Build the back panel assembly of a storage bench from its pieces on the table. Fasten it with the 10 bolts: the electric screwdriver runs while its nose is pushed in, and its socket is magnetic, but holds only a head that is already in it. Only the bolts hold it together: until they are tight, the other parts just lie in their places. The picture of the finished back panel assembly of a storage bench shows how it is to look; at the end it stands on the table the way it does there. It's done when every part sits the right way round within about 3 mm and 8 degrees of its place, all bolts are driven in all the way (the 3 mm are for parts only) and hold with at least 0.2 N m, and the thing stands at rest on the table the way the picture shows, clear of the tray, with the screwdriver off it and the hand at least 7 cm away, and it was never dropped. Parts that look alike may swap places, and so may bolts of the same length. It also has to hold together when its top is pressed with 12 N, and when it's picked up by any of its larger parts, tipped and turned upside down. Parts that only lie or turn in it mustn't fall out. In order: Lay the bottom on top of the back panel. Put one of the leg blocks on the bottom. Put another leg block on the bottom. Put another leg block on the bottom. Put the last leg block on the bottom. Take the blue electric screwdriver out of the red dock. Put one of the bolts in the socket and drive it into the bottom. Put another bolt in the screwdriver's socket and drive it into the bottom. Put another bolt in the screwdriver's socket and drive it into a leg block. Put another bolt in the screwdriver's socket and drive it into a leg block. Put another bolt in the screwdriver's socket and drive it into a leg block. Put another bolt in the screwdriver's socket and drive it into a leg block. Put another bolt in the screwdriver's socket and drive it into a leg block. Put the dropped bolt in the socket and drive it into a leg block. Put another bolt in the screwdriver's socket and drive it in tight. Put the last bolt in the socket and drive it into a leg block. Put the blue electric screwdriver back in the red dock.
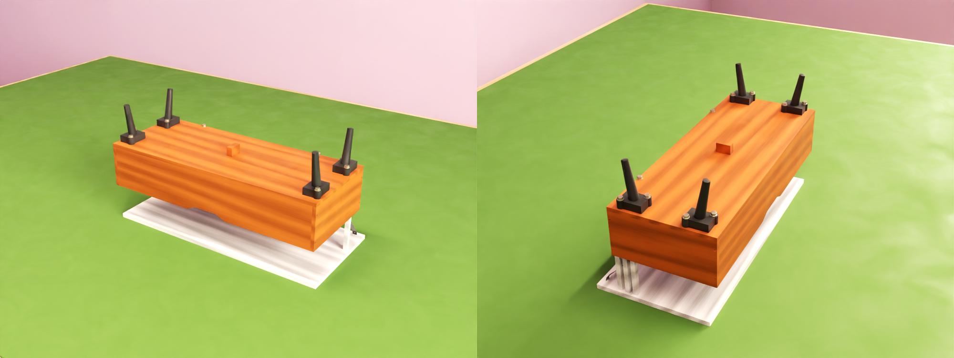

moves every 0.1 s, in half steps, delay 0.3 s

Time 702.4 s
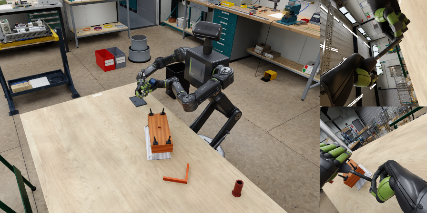C534 R475737638563532429424505435000t517541606i519550607m507545563r490543556l478541551e501721753 L475712617440521423579531447000t516457624i517447623m506458579r490462575l477464572e545703568

hold
hold
Ri503487491
Ri503488491
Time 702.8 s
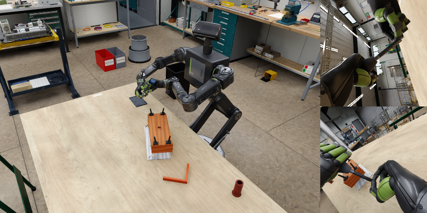C534 R475737638563532429424505435000t517541606i519550607m507545563r490543556l478541551e501721753 L475712617440521423579531447000t516457624i517447623m506458579r490462575l477464572e545703568

hold
hold
R504494495i503487491
R503498498
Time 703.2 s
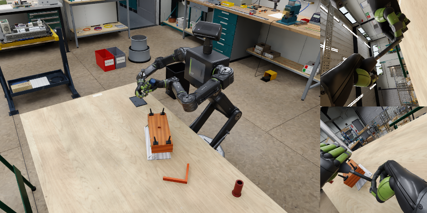C534 R475737638563532429424505435000t517541606i519550607m507545563r490543556l478541551e501721753 L475712617440521423579531447000t516457624i517447623m506458579r490462575l477464572e545703568

R502502499
R502504499 L503502505
R502506499t502513492i503488492
R502504499t501508495i501494495m500499503r500499502l500500502
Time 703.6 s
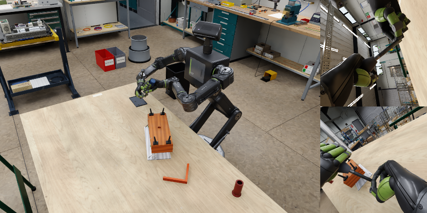C534 R474737638563532429424505435000t517541606i519550607m507545563r490543556l478541551e502721753 L475713617440521423579531447000t516457624i517447623m506458579r490462575l477464572e545703568

R499500503t501499498i500504499m500499504r500499504l501499503 L504492500
R495494508t500494500i498509500m500500508r500499506l501499506 L510474494
R489490513504500502500m500501507r500499505l501499504e495482508 L517454482
R489492516507502508500m500500506r500500502 L520434464500498496500
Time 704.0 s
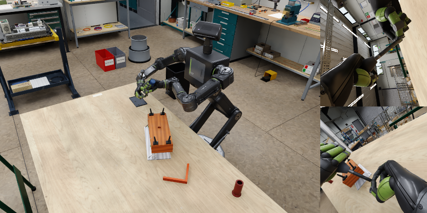C534 R474739638563531429425505435000t518541606i521549607m507544564r490542557l478541552e502722752 L475713617440520423579530447000t516457624i517447623m506458579r490462575l477464572e545703568

R489494516513504513500i499502501m500500502r500500502l500500502 L524420450498498492500e516446457
R494498513520504518500m500500502r500500502 L523422442494498490500
R498498513524504520500m500500502 L522424433492498486500
R498498513525506522500r500500502l500500501 L523428425491498485500e545440447
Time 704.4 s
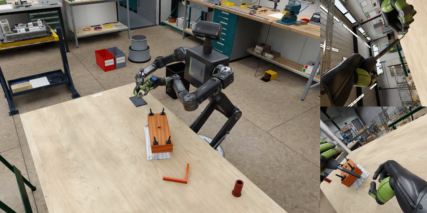C534 R471738641562535430424505435001t518536606i518558607m507545572r490541562l479540556e501719754 L477704613440521422579530447000t516457624i517447623m506458579r490462575l477464572e547698564

R498500513526506524500m500499501 L523436423489498486500
R500502512526506524500r500499501 L519442423488498484500
R500502512527506521500r500499501l501499501 L515448421488500484500
R500502512527506521500 L514454415486500485500e572458456
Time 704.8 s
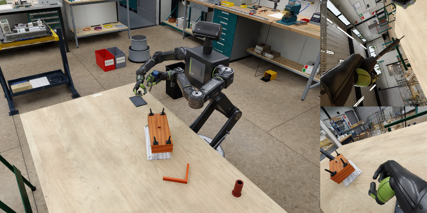C534 R469738644553555435421504439002t518535606i518559608m507544574r490541564l478540558e498708758 L482688599443521420582518446000t516457624i517447623m506458579r490462575l477464572e555686552

R500502512528506523500l500499501 L513462410484502486500
R499502510528506523500 L513464406486504488500
R499506510527508521500 L515474402488506488500
R498502513527508521500e486520485 L517472401488510491500
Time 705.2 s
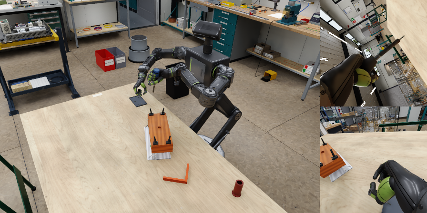C534 R468740647539575447418503443001t518535606i518559608m507543574r490540566l479539559e496701759 L485677581446519418584502445000t516457624i517447623m506458578r490462575l477464572e569676542

R500502512529508520500 L519480400489512493500e600496479
R502504511529508520500 L519486400492516495500
R498502513529508520500 L516490399496518498500
R498506513529508517500 L516502399499520498500
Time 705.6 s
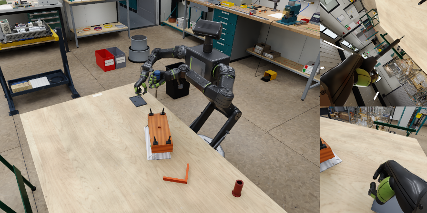C534 R467742651523590462414500448001t518535606i518559608m507543574r490540566l478539559e494703757 L487671559443514419581489442000t516457624i517447623m506458578r490462575l477463572e589672535

R498508513527510517500 L516510406500522500500e571498501
R499510514523510514500 L515514421501520502500
R502510515519510512500 L513518433503516501500
R503514517516510507500 L512522439502514499500
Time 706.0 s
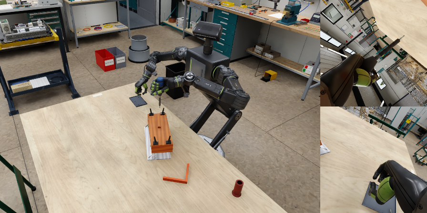C534 R466743654507598482411498454001t518535606i518559608m507543574r490540566l478539559e490708751 L490670537434513426572484433000t516457624i517447623m506458578r490462575l477463572e609673533

R501514521509512504500 L512524443500514500500e515516502
R497518523504516502500e504508502 L514530447500514500500
R500520523503516501500 L515542451499512498500e504548500
R500524523503516501500e509502506 L516560457500512500500
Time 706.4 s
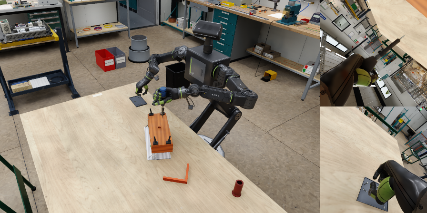C534 R465746658498600496408497461001t518535606i518559608m507543574r490540566l478539559e489711746 L493675520425513436563485424000t516457624i517447623m506458578r490462575l477463572e618672533

R500530523500516500500 L515580470502512499500e504554502
R496526516498512501500e512500509 L514562484498506501500
R501530513502508499500 L508562502
R500518507 L506536506
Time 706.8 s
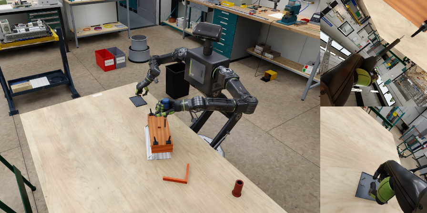C534 R465752663497600499404497472001t518535606i518559608m507543574r490540566l478539559e490714747 L496687509419513443555485418000t516457624i517447623m506458578r490462575l477463572e620681534

R502514503 L503540510e502530503
R501504502 L504528507
L503522505
L502508503
